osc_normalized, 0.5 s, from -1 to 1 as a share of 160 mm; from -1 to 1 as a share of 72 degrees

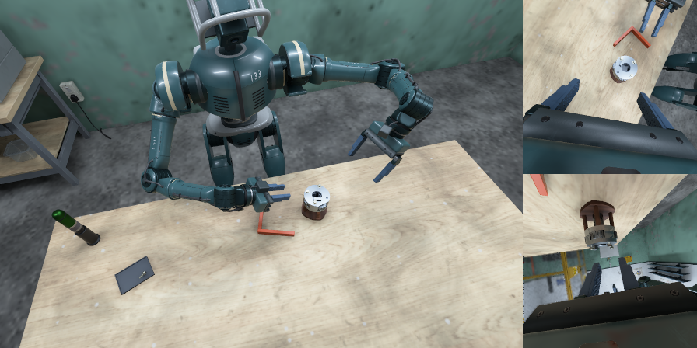R 408 80 157, -14 90 -41, -98 -18 -6, 32. L 443 321 269, 13 -48 -87, -97 -26 0, 104. Base. Camera 873 -53 907, -59 8 -80, 21 98 -5

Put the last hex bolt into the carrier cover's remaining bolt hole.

[0.135, -0.694, -0.123, -0.188, -0.085, 0.032, 0.41, 0.000, 0.000, 0.000, 0.000, 0.000, 0.000, -0.90, 0.000, 0.000, 0.000]
